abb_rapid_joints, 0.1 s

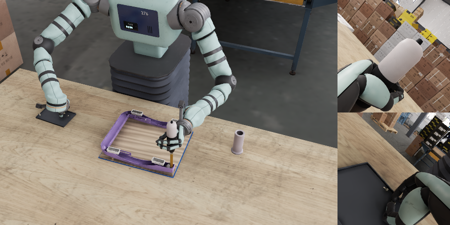R joints 62 38 -72 72 142 -142 -85, 413 -237 1, -5 -19 -98, -98 -19 8, 1, tips 15 29 90, 15 48 92, 5 36 62. L joints 13 35 -6 99 3 -12 131, 590 303 182, 71 -70 2, -70 -71 3, 0, tips 13 -31 102, 17 -36 103, 4 -36 101. Torso joints 240. Base. Camera 1477 688 1132, -71 -28 -64, -37 93 1
T_ROB_R: MoveAbsJ [61.7,37.9,-72.3,72.3,141.9,-141.7,-84.9], vmax, fine, tool0;
T_ROB_R: g_MoveTo 0.8;
T_ROB_R: Set_thumb [14.5,28.9,90.3];
T_ROB_R: Set_index [15.2,48.4,92.0];
T_ROB_R: Set_middle [5.1,36.3,62.2];
T_ROB_L: MoveAbsJ [12.8,35.3,-6.0,98.7,3.4,-12.0,130.5], vmax, fine, tool0;
T_ROB_L: g_MoveTo 0.0;
T_ROB_L: Set_thumb [12.8,-31.3,101.9];
T_ROB_L: Set_index [17.0,-36.4,103.1];
T_ROB_L: Set_middle [3.5,-35.6,100.9];
Set_torso [240.4];
Set_base [0.0,0.0,0.0];

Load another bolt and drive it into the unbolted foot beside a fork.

T_ROB_R: MoveAbsJ [61.6,37.5,-72.4,71.7,141.8,-141.8,-85.1], vmax, fine, tool0;
T_ROB_R: g_MoveTo 0.0;
T_ROB_R: Set_thumb [14.5,32.0,90.3];
T_ROB_R: Set_index [16.2,43.5,91.4];
T_ROB_R: Set_middle [5.0,36.6,61.7];
T_ROB_L: MoveAbsJ [12.7,34.8,-5.9,98.2,2.9,-11.2,130.1], vmax, fine, tool0;
T_ROB_L: Set_thumb [20.4,-48.4,94.8];
T_ROB_L: Set_index [15.1,-15.5,90.1];
T_ROB_L: Set_middle [3.7,-35.2,100.9];
